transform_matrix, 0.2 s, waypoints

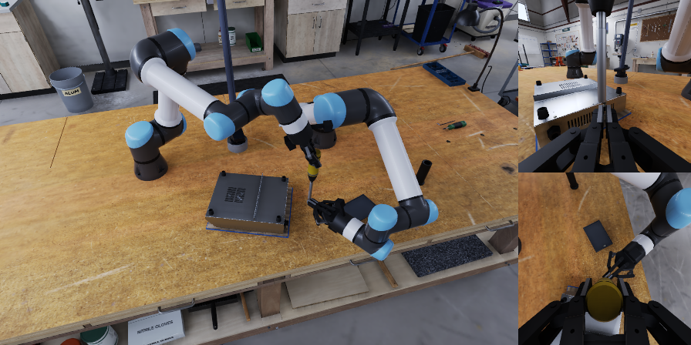R 521 170 322, 8 46 -88, 98 -20 -1, 36. L 536 183 108, -86 -52 0, -52 86 0, 3. Camera 1235 -184 999, -71 17 -69, 25 97 -2
right matrix: 0.179 0.980 0.083 0.521 0.865 -0.197 0.462 0.170 0.469 -0.011 -0.883 0.322; gripper: 0.036
left matrix: 0.003 -0.517 -0.856 0.536 -0.003 0.856 -0.517 0.183 1.000 0.004 0.002 0.108; gripper: 0.003

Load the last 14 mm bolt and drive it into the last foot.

right matrix: 0.179 0.980 0.083 0.520 0.865 -0.197 0.461 0.169 0.468 -0.011 -0.883 0.320; gripper: 0.026
left matrix: 0.003 -0.517 -0.856 0.536 -0.001 0.856 -0.517 0.183 1.000 0.003 0.002 0.108; gripper: 0.004
